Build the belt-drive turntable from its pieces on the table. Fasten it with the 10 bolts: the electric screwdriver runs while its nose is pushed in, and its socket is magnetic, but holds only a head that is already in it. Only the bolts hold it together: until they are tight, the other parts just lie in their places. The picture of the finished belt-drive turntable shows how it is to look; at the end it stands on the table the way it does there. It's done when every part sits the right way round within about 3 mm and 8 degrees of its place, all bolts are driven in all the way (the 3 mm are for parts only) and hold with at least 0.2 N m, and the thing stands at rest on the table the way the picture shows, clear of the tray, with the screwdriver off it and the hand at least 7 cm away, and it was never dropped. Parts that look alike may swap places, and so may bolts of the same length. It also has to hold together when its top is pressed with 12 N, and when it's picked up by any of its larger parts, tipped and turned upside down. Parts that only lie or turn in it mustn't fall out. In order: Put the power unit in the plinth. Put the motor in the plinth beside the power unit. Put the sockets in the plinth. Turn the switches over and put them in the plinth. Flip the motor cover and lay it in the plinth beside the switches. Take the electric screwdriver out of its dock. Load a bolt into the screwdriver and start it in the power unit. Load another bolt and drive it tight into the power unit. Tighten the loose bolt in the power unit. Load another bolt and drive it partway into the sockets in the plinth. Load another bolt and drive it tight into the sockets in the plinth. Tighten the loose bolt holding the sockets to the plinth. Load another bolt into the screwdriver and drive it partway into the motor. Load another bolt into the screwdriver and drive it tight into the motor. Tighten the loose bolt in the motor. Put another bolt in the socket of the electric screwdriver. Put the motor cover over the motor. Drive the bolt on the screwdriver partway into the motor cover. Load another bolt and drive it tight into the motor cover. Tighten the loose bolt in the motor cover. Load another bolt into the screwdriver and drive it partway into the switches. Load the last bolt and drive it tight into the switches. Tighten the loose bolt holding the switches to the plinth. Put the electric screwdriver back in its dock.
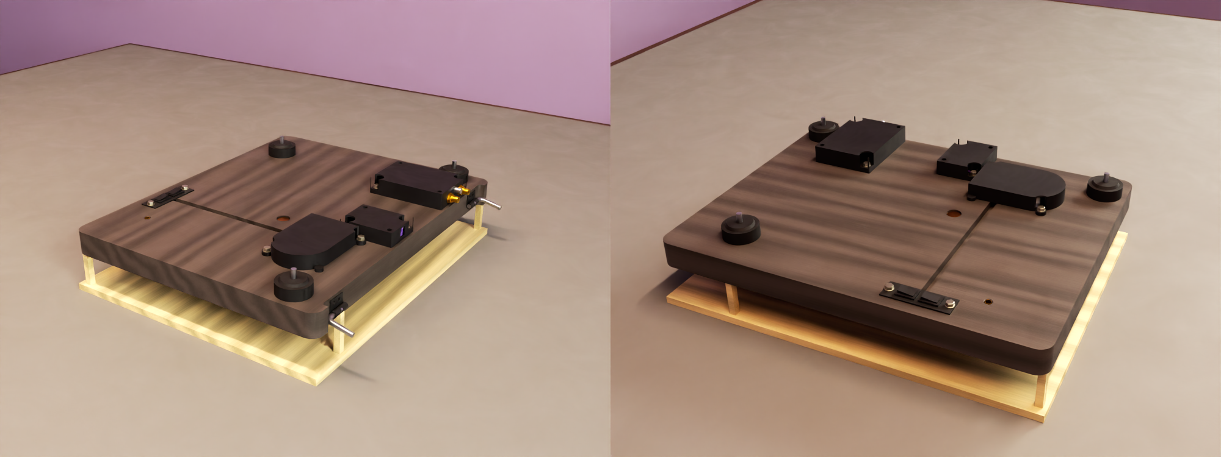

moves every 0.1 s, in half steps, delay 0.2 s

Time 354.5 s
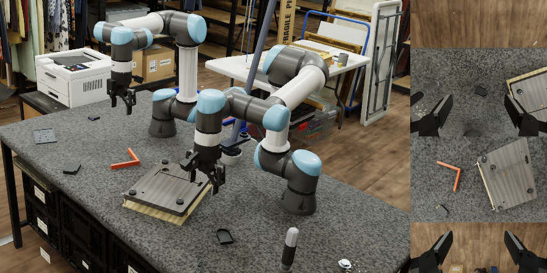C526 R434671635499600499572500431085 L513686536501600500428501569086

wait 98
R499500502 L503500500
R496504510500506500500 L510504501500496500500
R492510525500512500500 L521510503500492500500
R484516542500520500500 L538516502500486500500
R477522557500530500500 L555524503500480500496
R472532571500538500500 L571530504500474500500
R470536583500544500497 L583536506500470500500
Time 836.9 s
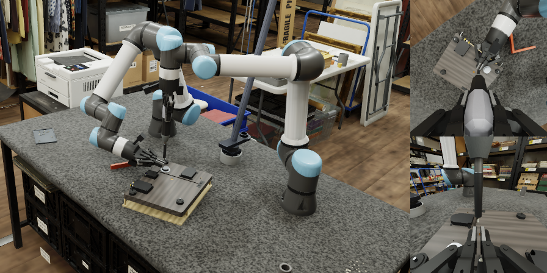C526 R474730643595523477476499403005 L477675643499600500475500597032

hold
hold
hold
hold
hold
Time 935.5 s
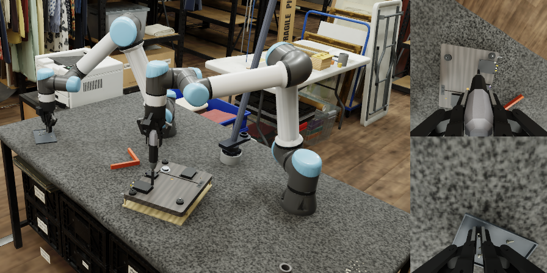C526 R327754746499600500575501434006 L467694619500600498403500523032

R503498500500500500506
R508496499
R511496499
R511500499
R511502499
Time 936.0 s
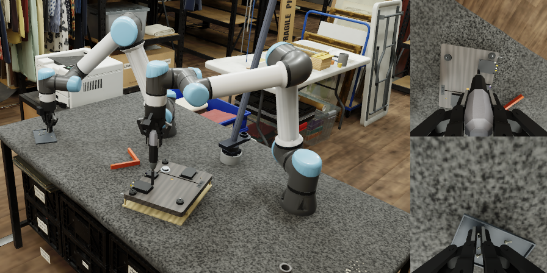C526 R328754746499600500575501434006 L467694619500600498403500524032

R510506501
hold
R504508501
R504510501500500500514
R504510501500500500504
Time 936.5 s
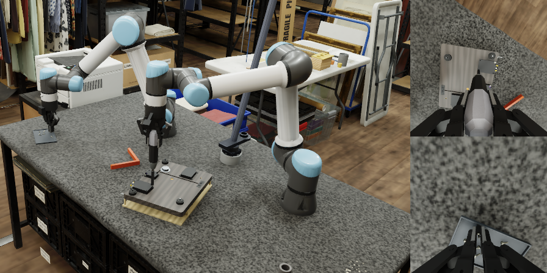C526 R329753746498600500575501434006 L467694619500600498403500524032

L500500500
hold
hold
hold
hold
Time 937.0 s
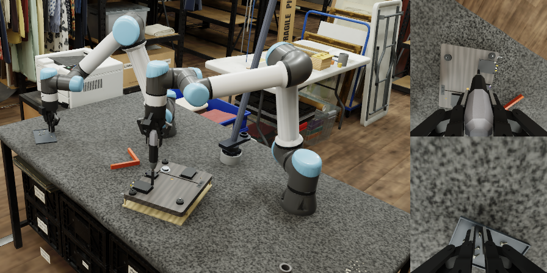C526 R330753746498600500575501434011 L468694619500600498403500524032

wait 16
L498498499
hold
L501496498
hold
L502498501
hold
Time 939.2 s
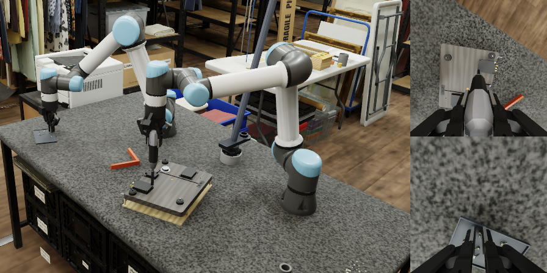C526 R330753746499600499575501434011 L468694619500600499403500524032

hold
L499500502
hold
L499498502
L498496499
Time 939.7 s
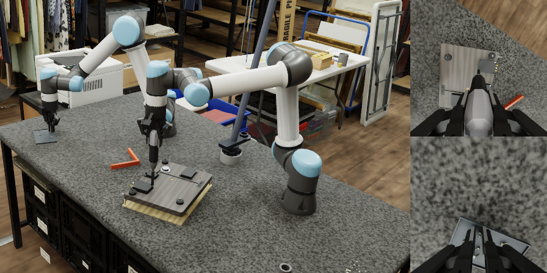C526 R330753746499600499575501434011 L468694619500600499403500523032

hold
L498500499
L498500499
L501500498
hold
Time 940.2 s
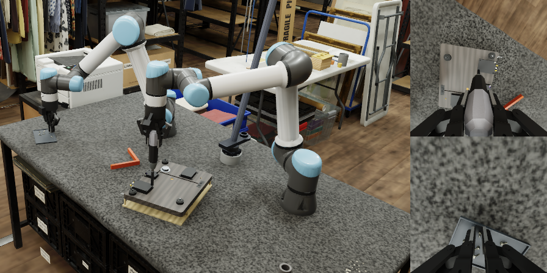C526 R330753746499600499575501434011 L467694619500600499403500524032

hold
hold
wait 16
L499498502
hold
L500500503
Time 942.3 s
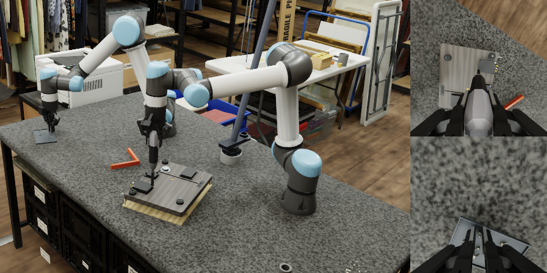C526 R330753746499600499575501434011 L468695619500600499403500524032

L500502503
L499502502
L500502500
L500502500
hold
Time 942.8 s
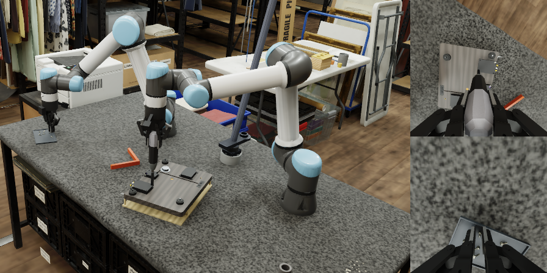C526 R330753746499600499575501434011 L467695619500600499403500523032

L498500499
hold
L501500498
hold
L502498501
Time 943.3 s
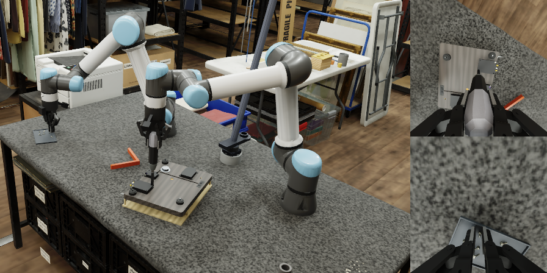C526 R330753746499600499575501434011 L467696619500600499403500524032

hold
L500498503
hold
L499500502
L497500500
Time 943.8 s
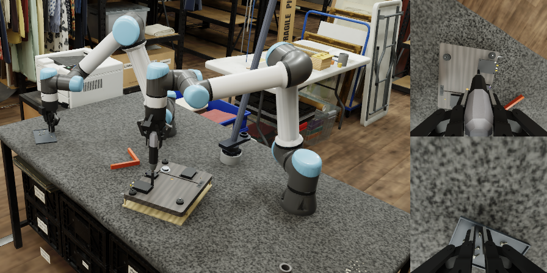C526 R330753746499600499575501434011 L468696619500600499403500523032

L497498500
L498498499
hold
L501498498
L501500498
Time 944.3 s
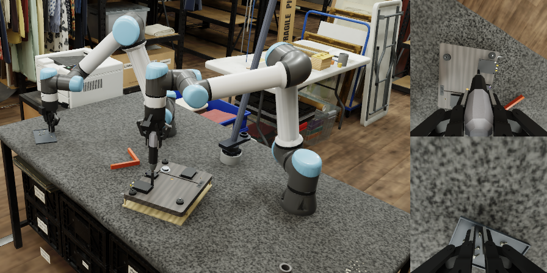C526 R330753746498600499575501434011 L467696619500600499403501524032

hold
L500500500
hold
hold
hold
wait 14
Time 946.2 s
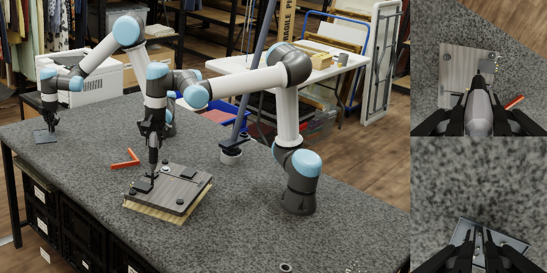C526 R330753746498600499575501434011 L467696619500600499403500524032

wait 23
L499500502
L499506502
L500510503
hold
hold
hold
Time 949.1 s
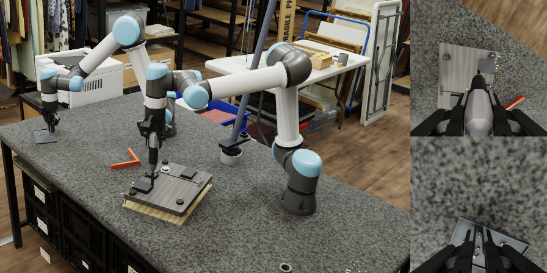C526 R330753746498600499575501434011 L467696619500600498403500523032

hold
hold
hold
hold
hold
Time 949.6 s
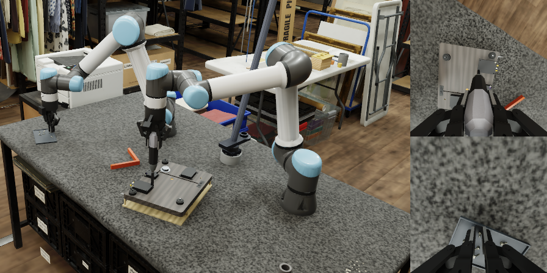C526 R330753746498600499575501434011 L467696619500600498403500523032

hold
hold
hold
hold
L500500500
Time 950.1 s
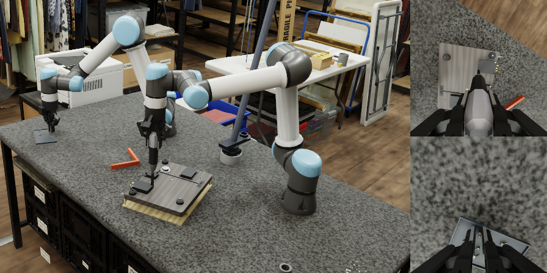C526 R330753746498600499575501434011 L467696619500600498403500523032

L500496500
L500494500
hold
L499496502
L499498502
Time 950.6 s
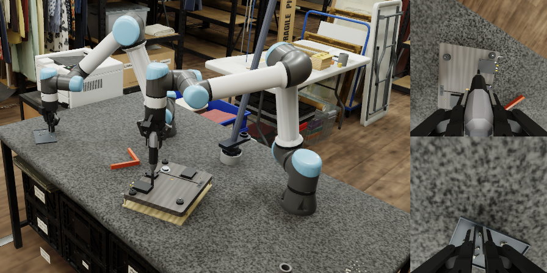C526 R330753746499600499575501434011 L467696619500600499403500524032

hold
L500498500
hold
hold
hold
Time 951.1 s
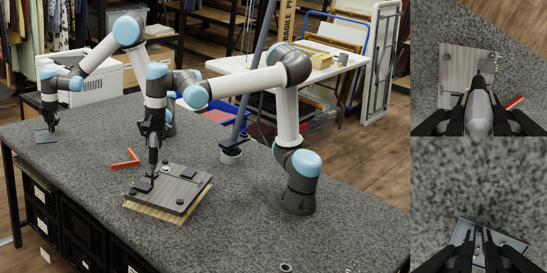C526 R330753746498600499575501434011 L467696619500600498403500524032

hold
hold
L500498500502500501500
hold
hold
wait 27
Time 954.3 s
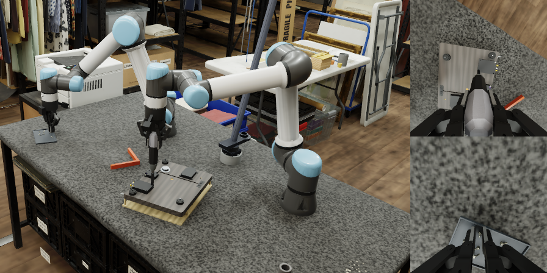C526 R330753746498600499575501434011 L467696619500600499403500523032

hold
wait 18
L499502502
L499512502
L499516502
hold
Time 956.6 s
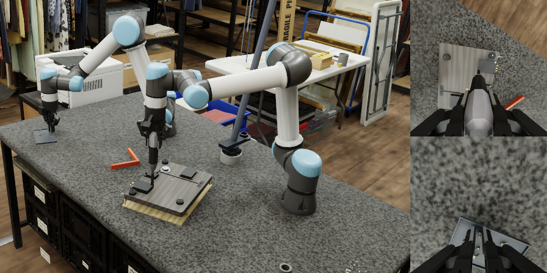C526 R330753746498600499575501434011 L467696619500600498403500523032

L500506500
L500508500
hold
hold
hold
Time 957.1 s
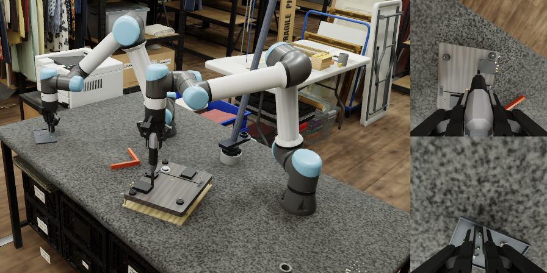C526 R330753746498600499575501434011 L467697619500600498403500523032

L499510502
hold
hold
hold
hold
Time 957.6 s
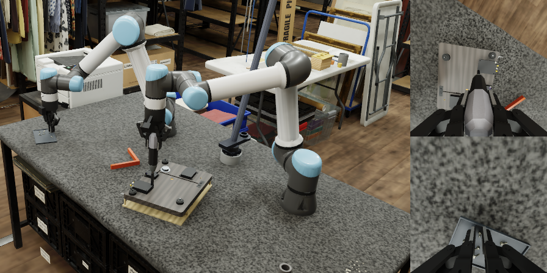C526 R330753746498600499575501434011 L467697619500600498403501523032

L500510500
hold
hold
hold
hold
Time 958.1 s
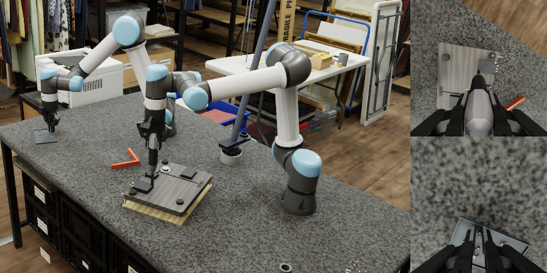C526 R330753746498600499575501434011 L467698619500600498403500523032

L502510501
hold
hold
hold
hold
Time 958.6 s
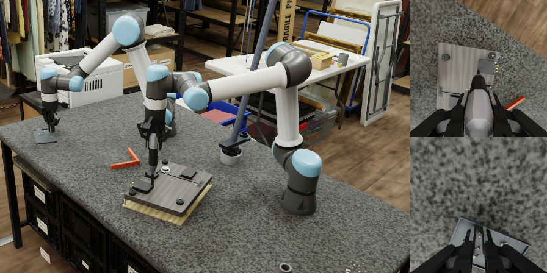C526 R330753746498600499575501434011 L467698619500600498403500523032

hold
hold
hold
hold
hold
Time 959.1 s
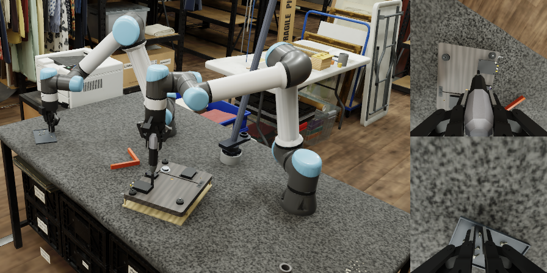C526 R330753746498600499575501434011 L467698619500600498403500523032

hold
hold
hold
hold
hold
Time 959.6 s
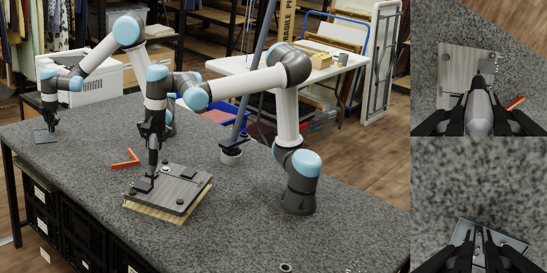C526 R330753746498600499575501434011 L467698619500600498403500523032

hold
hold
hold
hold
hold
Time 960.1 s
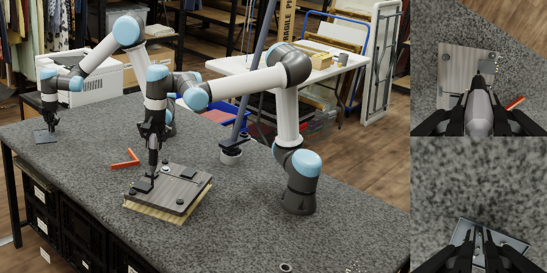C526 R330753746498600499575501434011 L467698619500600498403500523032

hold
hold
L499508502
L500502500
L500496500
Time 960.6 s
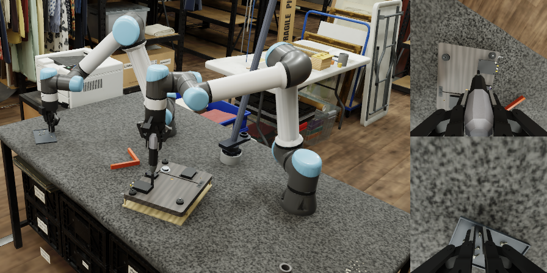C526 R330753746498600499575501434011 L467698619500600498403500523032

L497486500
L493478499
L478472494
L461480490
L445490487
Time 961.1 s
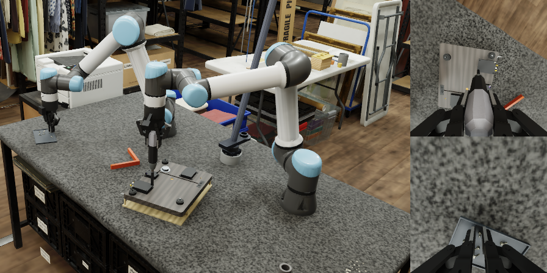C526 R330753746498600499575501434011 L466694619501600499403501524033

L438498486
L441502488
L453500490
L468500494
L483500495
